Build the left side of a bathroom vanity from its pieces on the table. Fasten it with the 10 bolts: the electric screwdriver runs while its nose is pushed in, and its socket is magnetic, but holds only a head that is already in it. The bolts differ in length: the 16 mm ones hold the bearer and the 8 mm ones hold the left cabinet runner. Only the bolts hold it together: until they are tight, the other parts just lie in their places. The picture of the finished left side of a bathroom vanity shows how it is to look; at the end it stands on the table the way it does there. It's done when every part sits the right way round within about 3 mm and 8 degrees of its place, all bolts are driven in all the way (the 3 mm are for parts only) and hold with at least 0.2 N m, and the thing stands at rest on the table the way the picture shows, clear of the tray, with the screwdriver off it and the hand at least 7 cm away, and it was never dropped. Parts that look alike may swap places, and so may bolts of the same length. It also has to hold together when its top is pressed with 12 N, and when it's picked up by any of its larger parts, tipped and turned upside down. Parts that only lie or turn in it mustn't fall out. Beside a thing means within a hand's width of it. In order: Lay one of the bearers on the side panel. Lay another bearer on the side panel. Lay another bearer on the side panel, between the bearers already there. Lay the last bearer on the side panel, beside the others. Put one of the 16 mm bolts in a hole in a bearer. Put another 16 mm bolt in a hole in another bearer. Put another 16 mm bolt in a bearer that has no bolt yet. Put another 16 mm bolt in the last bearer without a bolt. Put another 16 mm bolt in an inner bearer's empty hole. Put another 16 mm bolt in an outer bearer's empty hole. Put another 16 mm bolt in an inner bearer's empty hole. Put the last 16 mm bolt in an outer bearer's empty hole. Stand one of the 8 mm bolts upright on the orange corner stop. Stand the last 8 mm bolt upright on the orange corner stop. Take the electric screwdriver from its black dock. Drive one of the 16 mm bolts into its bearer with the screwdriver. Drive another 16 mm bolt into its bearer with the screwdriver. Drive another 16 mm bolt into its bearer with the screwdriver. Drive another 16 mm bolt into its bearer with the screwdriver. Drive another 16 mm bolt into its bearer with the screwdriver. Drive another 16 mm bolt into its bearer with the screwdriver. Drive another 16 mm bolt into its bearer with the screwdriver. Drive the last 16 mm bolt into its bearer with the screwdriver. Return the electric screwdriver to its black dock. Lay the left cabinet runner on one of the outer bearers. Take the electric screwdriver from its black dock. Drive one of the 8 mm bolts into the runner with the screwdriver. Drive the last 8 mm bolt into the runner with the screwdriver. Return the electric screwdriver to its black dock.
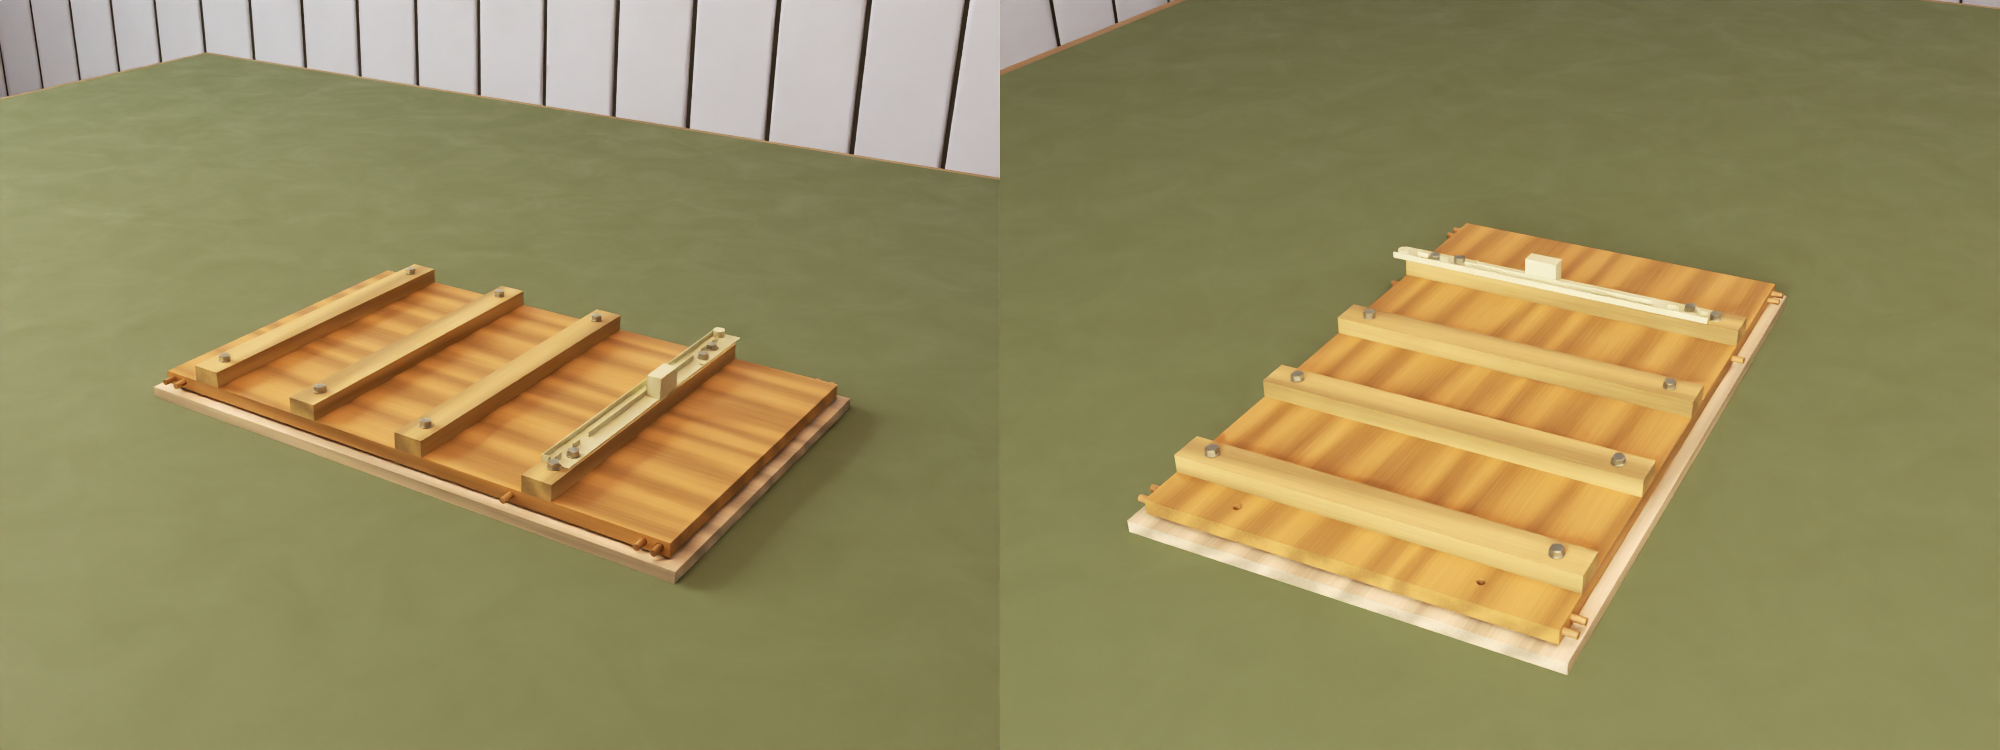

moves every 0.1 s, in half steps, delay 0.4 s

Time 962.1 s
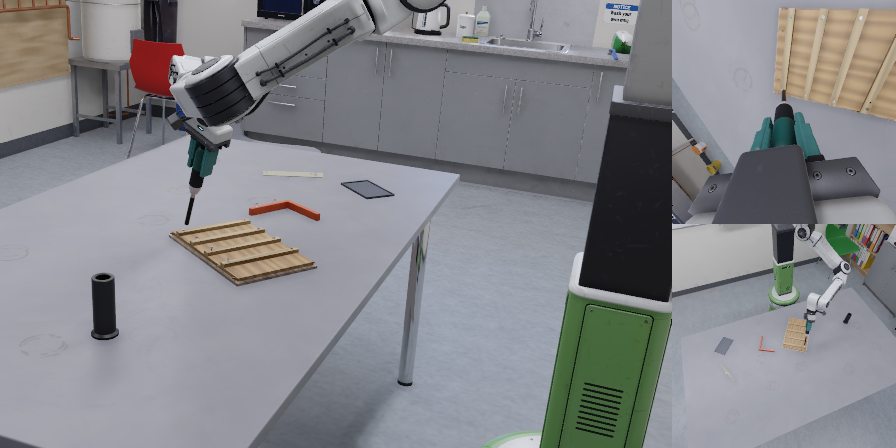C521 R428631664481595526578531445031e450568567

R501514502485500489500
R500516500
R499512498
hold
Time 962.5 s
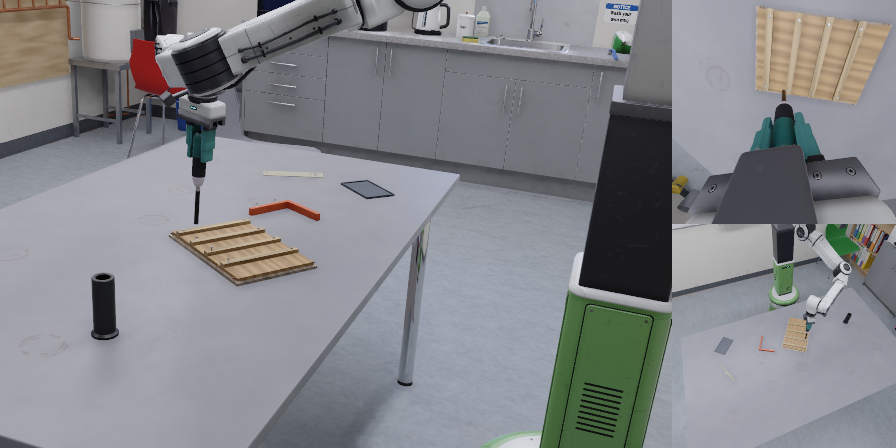C521 R428628664499600503581503442031e443560582

hold
hold
hold
hold
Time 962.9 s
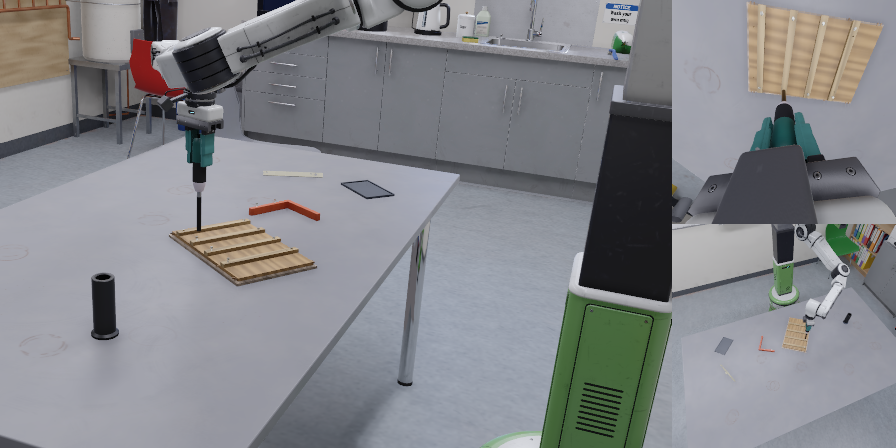C521 R428631664500600500581500442031e443561583

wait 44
R502500499
R499504496
R498506494
R496506495
R499504498
R499504498
R499502498
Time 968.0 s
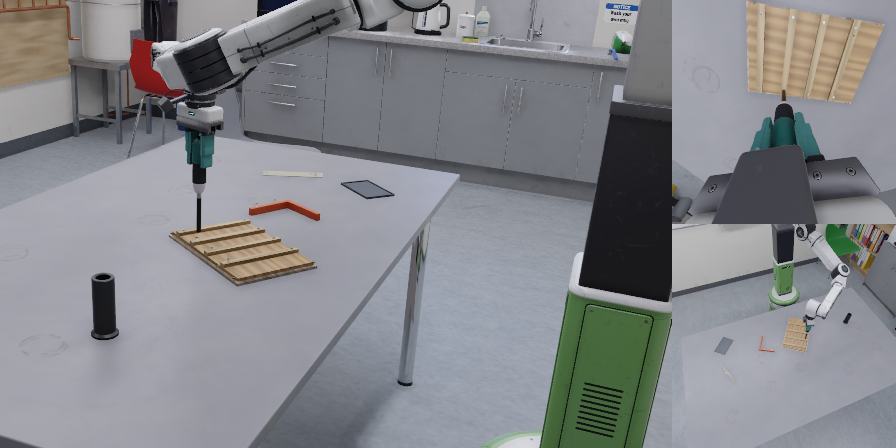C521 R428631663500600500581500442031e444562583

R497502500
hold
R501500502
R503500500
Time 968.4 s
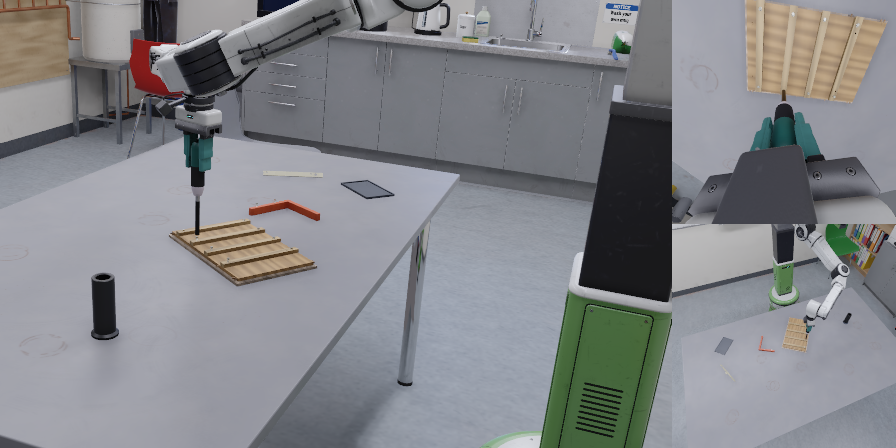C521 R427633663500600500581500442031e444562583

R503502500
hold
hold
R499502498
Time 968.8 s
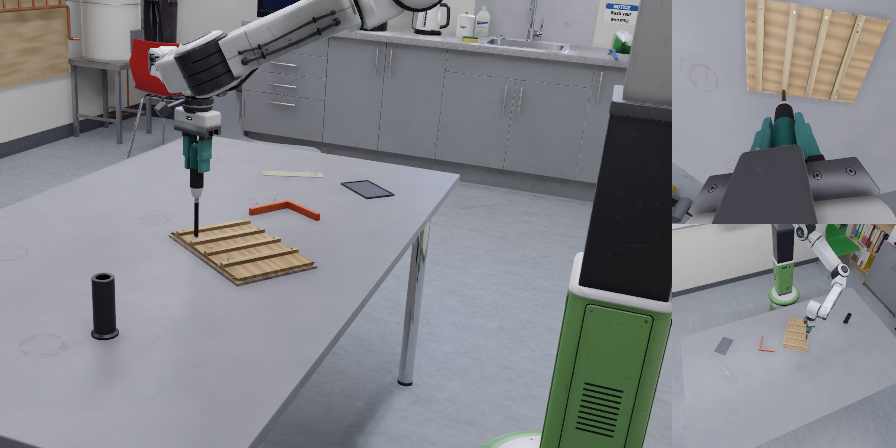C521 R427634663500600500581500442031e444563583

hold
hold
R502502499
hold
hold
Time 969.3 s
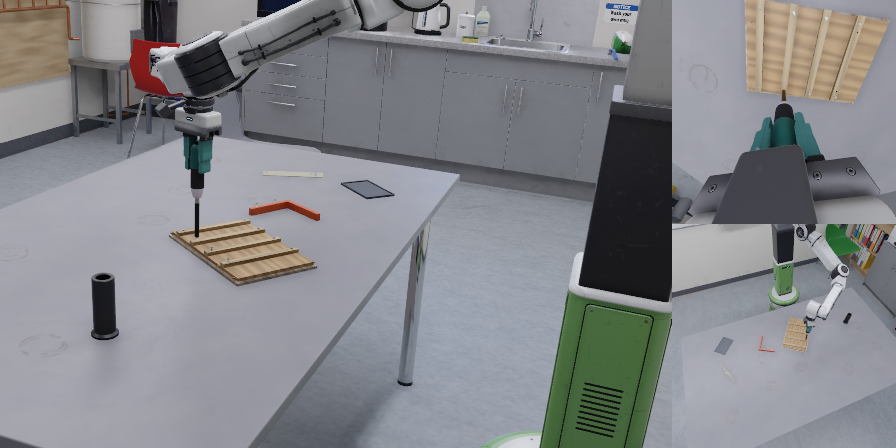C521 R427634663500600501581500442031e444563583

hold
hold
hold
hold
